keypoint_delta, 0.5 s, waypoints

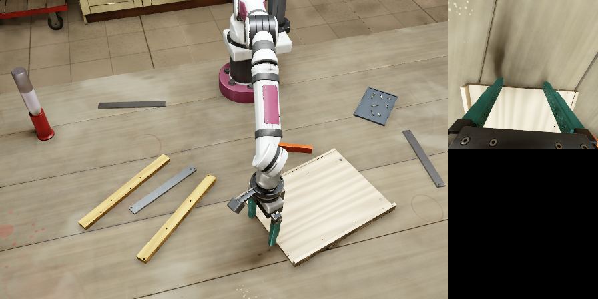R 88 886 559, 0 100 0, -49 0 87, 76. Camera 1668, 0 74 67, 100 0 0

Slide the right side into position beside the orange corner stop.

R510511505499499500500499501
